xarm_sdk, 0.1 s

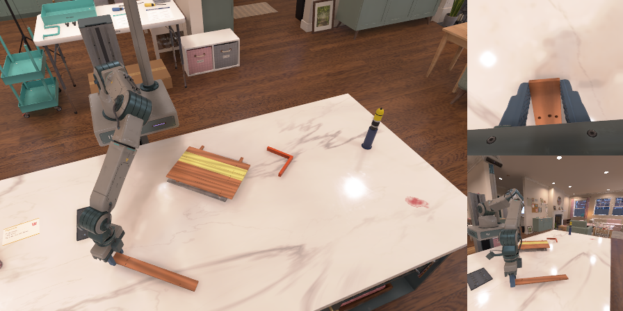R 647 -152 40, 0 -1 -100, -77 64 0, 36. Base. Camera 1292 34 1047, -66 26 -70, 38 92 -1
arm.set_servo_cartesian([647.2, -152.0, 39.7, -179.8, -0.4, -130.0])
arm.set_gripper_position(275)
base.move(0.0, 0.0, 0.0)

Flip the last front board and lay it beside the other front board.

arm.set_servo_cartesian([651.8, -146.5, 75.6, -179.8, -0.4, -129.9])
arm.set_gripper_position(269)
